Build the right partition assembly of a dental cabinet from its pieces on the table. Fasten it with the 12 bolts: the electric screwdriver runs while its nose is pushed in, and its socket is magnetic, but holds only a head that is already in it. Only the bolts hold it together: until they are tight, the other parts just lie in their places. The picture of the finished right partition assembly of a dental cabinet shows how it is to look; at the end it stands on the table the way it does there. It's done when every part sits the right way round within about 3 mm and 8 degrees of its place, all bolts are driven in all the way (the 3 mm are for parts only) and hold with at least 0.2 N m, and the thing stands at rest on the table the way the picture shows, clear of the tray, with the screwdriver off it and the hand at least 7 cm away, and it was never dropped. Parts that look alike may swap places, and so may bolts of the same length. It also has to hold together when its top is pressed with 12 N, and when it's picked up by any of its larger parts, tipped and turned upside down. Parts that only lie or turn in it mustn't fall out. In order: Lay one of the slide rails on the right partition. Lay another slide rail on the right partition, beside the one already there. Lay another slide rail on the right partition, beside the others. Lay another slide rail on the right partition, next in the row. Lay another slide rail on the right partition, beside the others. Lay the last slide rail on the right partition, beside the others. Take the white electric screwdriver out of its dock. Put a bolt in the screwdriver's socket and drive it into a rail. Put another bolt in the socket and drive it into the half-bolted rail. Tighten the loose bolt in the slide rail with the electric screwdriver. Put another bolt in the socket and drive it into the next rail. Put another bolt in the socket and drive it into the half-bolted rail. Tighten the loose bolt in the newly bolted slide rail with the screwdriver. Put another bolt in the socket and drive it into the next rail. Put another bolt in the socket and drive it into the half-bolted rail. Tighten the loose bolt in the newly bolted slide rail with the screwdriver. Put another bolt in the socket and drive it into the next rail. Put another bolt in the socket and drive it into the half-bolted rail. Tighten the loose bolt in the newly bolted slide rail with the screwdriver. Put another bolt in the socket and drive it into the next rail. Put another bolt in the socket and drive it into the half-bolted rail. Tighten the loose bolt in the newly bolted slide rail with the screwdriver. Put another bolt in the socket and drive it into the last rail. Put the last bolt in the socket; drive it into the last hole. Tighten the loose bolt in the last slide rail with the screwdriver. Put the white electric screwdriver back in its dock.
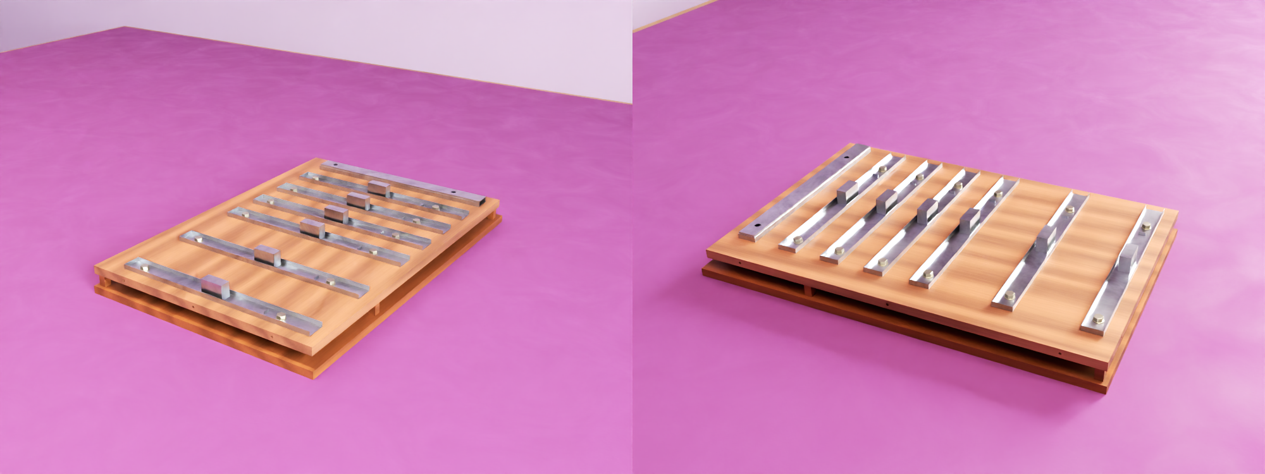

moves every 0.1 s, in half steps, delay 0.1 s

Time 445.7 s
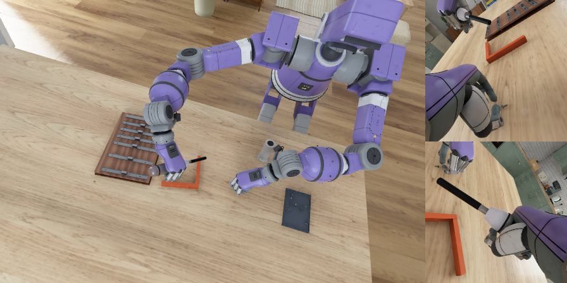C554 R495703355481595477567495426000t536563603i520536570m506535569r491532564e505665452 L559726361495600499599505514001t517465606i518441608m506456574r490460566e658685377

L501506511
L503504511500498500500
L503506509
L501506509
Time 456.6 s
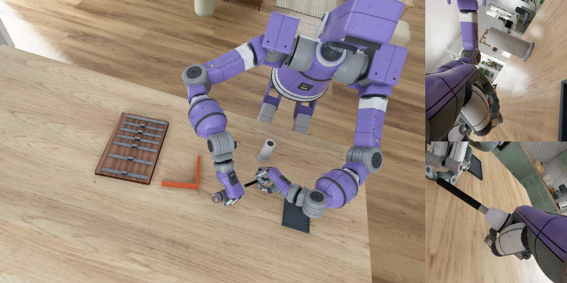C554 R543721345481595477567495426000t536563603i520536570m505535569r491532564e512676443 L572722367439577519533546418000t517460606i520448608m507455562r490457556e663691380

L498496499510512476500
L496496499505508478500
Rr499509489 L496496499499504477500
L496496499480492470500e509474484
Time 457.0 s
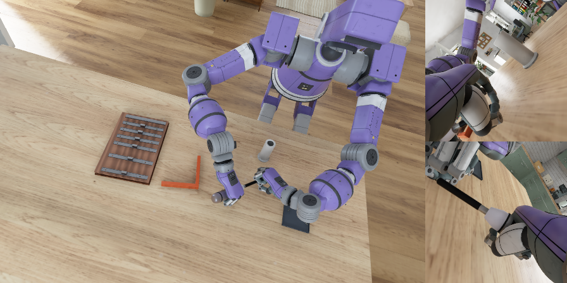C554 R543721345481595477567495426000t536563603i520536570m505535569r491532564e512676442 L572721367452584526535545418000t517460606i520448608m507455562r490457556e655685378

L495498503459480465500
Rm501508490 L496498505445470461500
L496500507437466456500
L494502506433464455500e491428476
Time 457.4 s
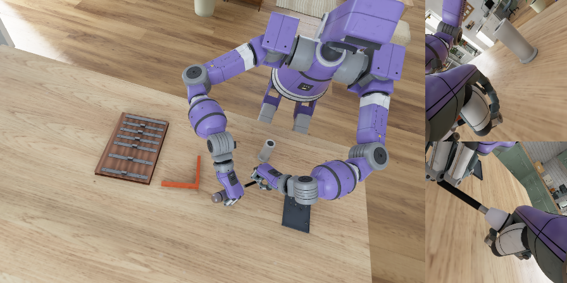C554 R543721345481595477567495426000t536563603i520536570m506535569r491532564e512676443 L572722366477597491556506417000t517460606i520449607m507455562r490457556e662677373

L494502506433464455500
L494502504441468462500
L497500501467480479500
hold
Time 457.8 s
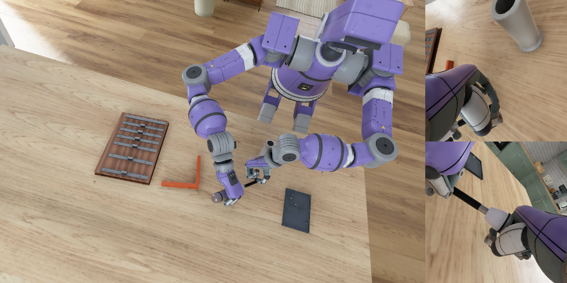C554 R543721345481595477567495426000t536563603i520536570m506535569r491532564e512676443 L572722366512584448567454441000t517461606i520449607m507455562r490457556e653665372

L501500498498500499500
Rm500508490
L500500500500500500500
Ri501510487
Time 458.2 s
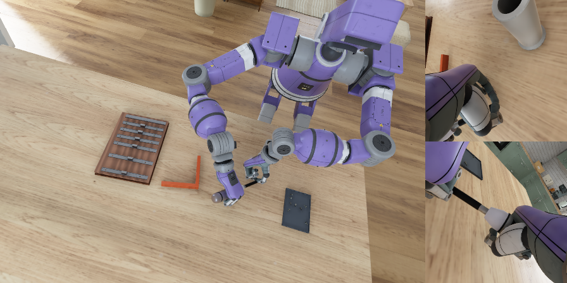C554 R543721345481595477567495426000t536563603i520536570m506535569r491532564e512676443 L573722365514583446567452443000t517460606i520449607m507455562r490457556e653665372

hold
L500502500504500501500t502492496i501508495
Rm499508490 L502502501507502504500t501493497i500506496
L506502500507504504500t501495498i500505497
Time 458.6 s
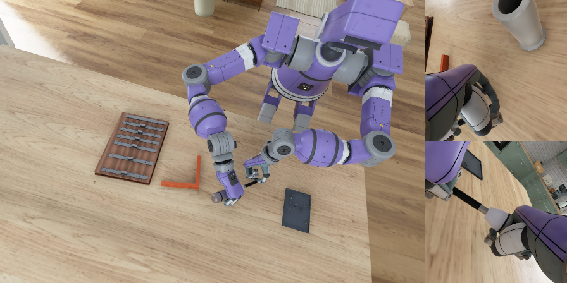C554 R543721345481595477567495426000t536563603i520536570m506535569r491532564e512676443 L573722365513585448567454442000t517461606i519449608m507455562r490457556e654666372

L506500502i501504497
L507504504504502501500t501496498
L510506508507504504500
L516506509516510514500i501504498m500500501r500500501
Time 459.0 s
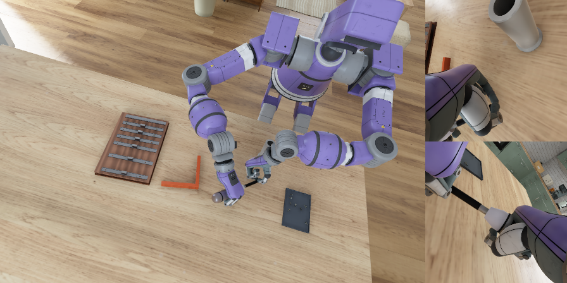C554 R543721345481595477567495426000t536563603i520536570m505535569r491532564e512676443 L574723367508587452567460437000t518459606i519449607m507455562r490457556e657667371

L518508508532522532500
Rm500508490 L517508506544532546500t500498499i500502499m500500502
L516506503549536556500t500497499r500501501
L510504501540530551500i500502499m500500502r500501501
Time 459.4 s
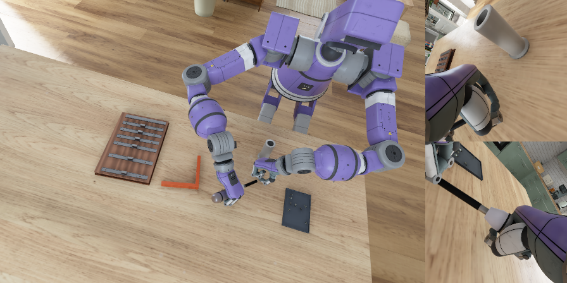C554 R543721345481595477567495426000t536563603i520536570m505535569r491532564e512676443 L576724369474594479559498419000t518459606i519449607m507455564r490457557e672679373

Rm501508490 L504502499522514530500r500501501
Ri502510488r499510489 Lr500500501
Lm500501501
Lr500500501
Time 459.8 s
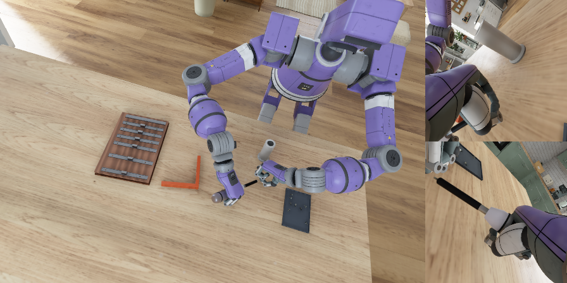C554 R543721345481595477567495426000t536563603i520536570m506535569r491532564e512676443 L576724369461591490553514416000t518459606i519449607m507456566r490458558e674684375

hold
L500500500
hold
hold
L500500500
Rm500508490
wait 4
Rm499508490
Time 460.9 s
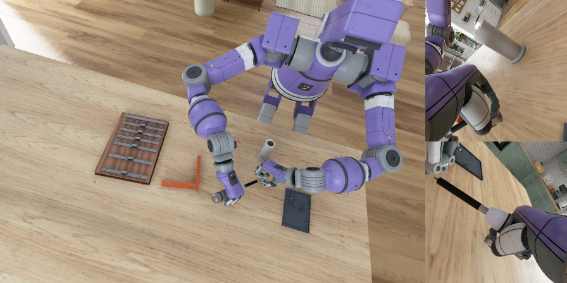C554 R543721345481595477567495426000t536563603i520536570m505535569r491532564e512676443 L576724369461591490553514416000t518459606i519449607m507456566r490458558e674684375

Ri501510487
hold
hold
hold
hold
hold
Rm500508490
hold
hold
Rm501508490
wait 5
Ri502510487
hold
hold
hold
hold
Rm500508490
hold
hold
R498496499 L501494496
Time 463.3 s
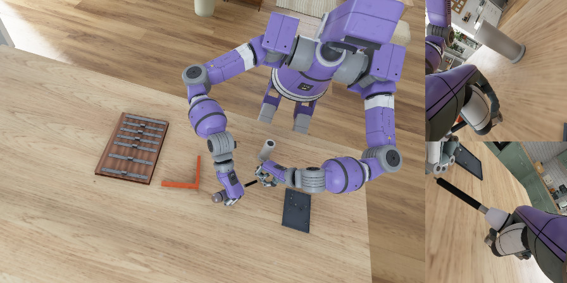C554 R543721345481595477567495426000t536563603i520536570m506535569r491532564e512676443 L576724369461591490553514416000t518459606i519449607m507456566r490458558e674684375

R494494498 L505486491501498496500t500498499
R486488498499502502500 L511474480503496492500t500500499i500500499m500500502r500501502
R474482502497504503500m499508490e491484508 L518464470503494491500t500503500i499495500m500502504r500501505
R456472513496508507500 L526464458507490485500t500505501i499492501m500500507r500501506
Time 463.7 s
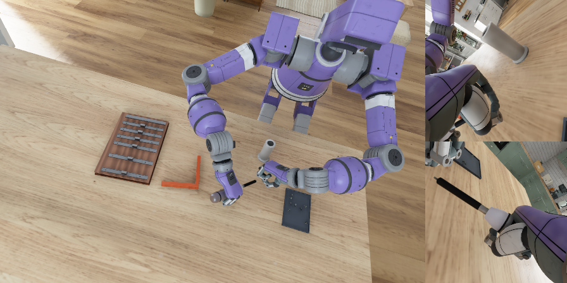C554 R540719344479595476566495425000t536563603i520536570m506535569r491532564e511675443 L579720365465593491555512418000t518460606i519448607m507457567r490459560e674680374

R442468523495510509500 L532470447511486480500t500505501r500501506
R429462536494514513500 L536482436512482477500e490460486
R425458543493516515500 L536494430512482477500m499500502
R424456546491518516500 L538506430512482477500
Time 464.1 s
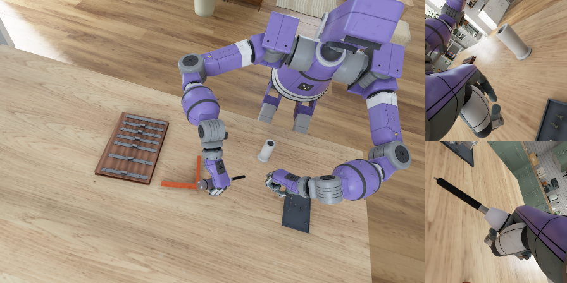C554 R526711351469591474559497419000t536563603i520536570m505535569r491532564e506669453 L587716353481598495566510426000t517464607i518441608m507456573r490460566e672673371

R421460548492518518500 L538518435514484477500
R423464548492518518500 L530526447510486482500
R422468552494520519500m500508490 L522530459506490487500
R426474553494520519500 L514522475503494491500
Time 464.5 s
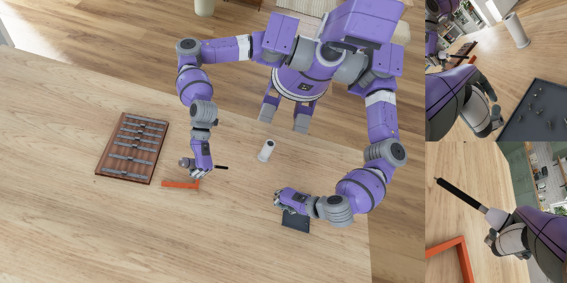C554 R508703362453584474547499412000t536563603i520536570m505535569r491532564e503662467 L594721341494600503575507434001t517465607i518441608m506457574r490460566e665671371

R421476554494520519500r500509489 L508514488
R420476558495520522500 L504506495
R420476556495520522500i501510487m501509490 L501502498500500500500
R425476555497520522500 L500500500
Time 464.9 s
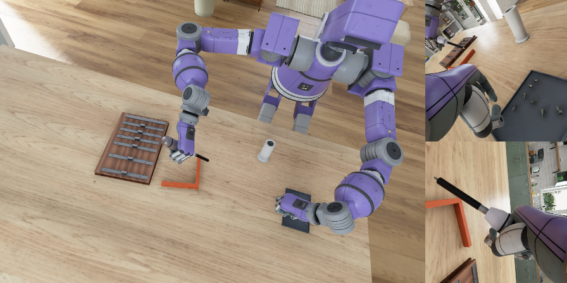C554 R490698374437574478533501406000t536563603i520536570m505535569r491532564e502655480 L595722339496600504576506435001t517465607i518441608m506457574r490460566e663671371

R424474559497522522500
R424474557499522523500
R427478556499522523500
R427476556500524525500r499509489
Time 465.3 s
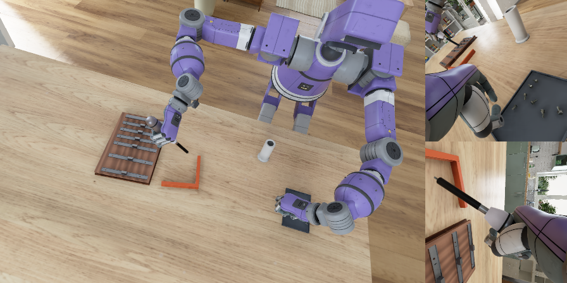C554 R471692388421560490515503401000t536563603i520536570m506535569r491532564e504648489 L595722339496600504576506435001t517465607i518441608m506457574r490460566e663671371

R422474557502524526500e508484526
R421476560502526526500m500508490 Le501496498
R420480558504526527500e505492516
R422478557503526528500
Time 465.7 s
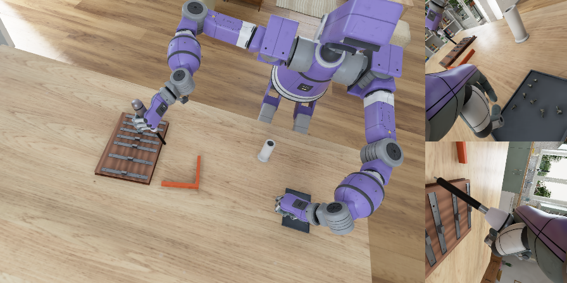C554 R454687401410543506496506400000t536563603i520536570m506535569r491532564e505644493 L595722339496600503576506435001t517465607i518441608m506457574r490460566e664670371

R422488557505528529500
R420490550509528530500m499508490
R422500544510528527500
R431504538509526524500
